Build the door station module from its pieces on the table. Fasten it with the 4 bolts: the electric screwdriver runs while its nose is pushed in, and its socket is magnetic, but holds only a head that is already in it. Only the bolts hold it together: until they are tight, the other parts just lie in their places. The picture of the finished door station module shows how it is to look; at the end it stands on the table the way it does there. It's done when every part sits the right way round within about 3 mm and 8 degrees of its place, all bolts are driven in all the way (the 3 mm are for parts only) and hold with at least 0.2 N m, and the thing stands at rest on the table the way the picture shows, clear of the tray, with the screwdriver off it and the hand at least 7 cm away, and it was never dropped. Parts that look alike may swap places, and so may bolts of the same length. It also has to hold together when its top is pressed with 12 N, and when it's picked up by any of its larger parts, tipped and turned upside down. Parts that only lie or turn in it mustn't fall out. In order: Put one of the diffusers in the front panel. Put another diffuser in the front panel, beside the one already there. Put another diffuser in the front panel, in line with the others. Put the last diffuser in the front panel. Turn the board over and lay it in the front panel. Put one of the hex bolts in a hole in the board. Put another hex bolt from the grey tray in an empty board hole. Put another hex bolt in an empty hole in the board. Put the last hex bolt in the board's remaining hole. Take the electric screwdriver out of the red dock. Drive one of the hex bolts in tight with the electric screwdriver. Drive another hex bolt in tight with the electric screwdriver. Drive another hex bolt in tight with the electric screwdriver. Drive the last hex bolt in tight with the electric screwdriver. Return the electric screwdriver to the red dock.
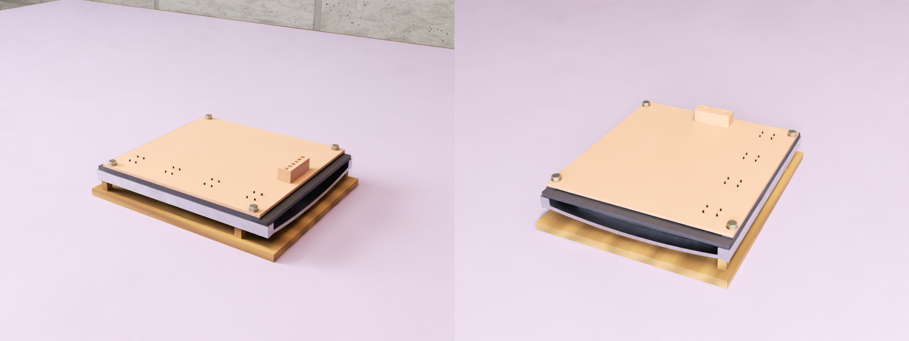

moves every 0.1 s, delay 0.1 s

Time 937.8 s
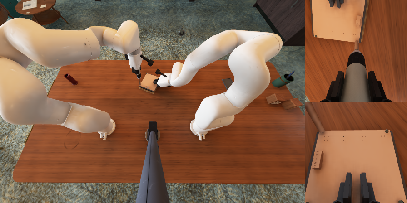C565 R509682382430563532541499591010e575558317 L478641376500600502472502404031e422553288

hold
hold
hold
hold
hold
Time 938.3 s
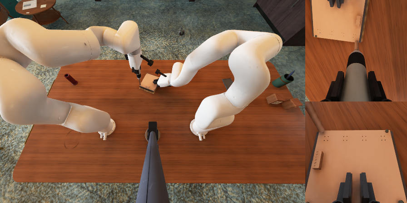C565 R509682382430563532541499591010e575558317 L478641376500600502472502404031e422553288

hold
hold
hold
hold
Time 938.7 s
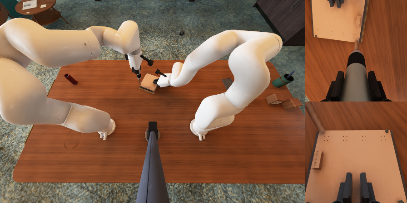C565 R509682382430563532541499591010e575558317 L478641376500600502472502404031e422553288

hold
hold
hold
hold
hold
